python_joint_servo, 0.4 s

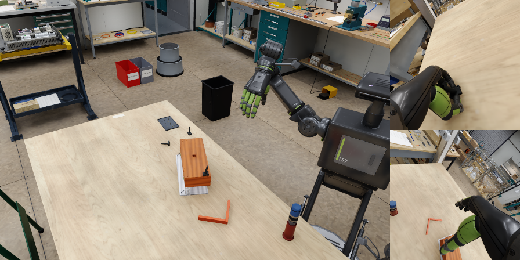R joints 23 124 23 98 123 -90 19, 308 -383 521, 0 0 -100, 100 0 0, 96, tips 15 -12 123, 21 106 124, 4 106 125, -13 107 122, -28 104 102. L joints 86 45 -120 108 32 -39 90, 482 138 -4, -3 -18 -98, -99 17 0, 8, tips 18 -29 107, 18 -59 108, 7 -44 70, -10 -40 62, -21 -40 56. Torso joints 363. Base. Camera 1289 -42 1103, -70 -44 -56, -54 84 2
right.servo_j([0.399, 2.161, 0.394, 1.716, 2.150, -1.575, 0.338])
right.gripper.move(0.096)
right.move_thumb(0.015, -0.012, 0.123)
right.move_index(0.021, 0.106, 0.124)
right.move_middle(0.004, 0.106, 0.125)
right.move_ring(-0.013, 0.107, 0.122)
right.move_little(-0.028, 0.104, 0.102)
left.servo_j([1.498, 0.791, -2.087, 1.888, 0.564, -0.675, 1.576])
left.gripper.move(0.008)
left.move_thumb(0.018, -0.029, 0.107)
left.move_index(0.018, -0.059, 0.108)
left.move_middle(0.007, -0.044, 0.070)
left.move_ring(-0.010, -0.040, 0.062)
left.move_little(-0.021, -0.040, 0.056)
torso.move(0.363)
base.move(0.000, 0.000, 0.000)

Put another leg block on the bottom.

left.servo_j([1.516, 0.799, -2.086, 1.906, 0.584, -0.686, 1.567])
left.gripper.move(0.000)
left.move_thumb(0.018, -0.032, 0.104)
left.move_index(0.019, -0.053, 0.105)
left.move_middle(0.007, -0.044, 0.065)
left.move_ring(-0.010, -0.041, 0.058)
left.move_little(-0.021, -0.041, 0.052)
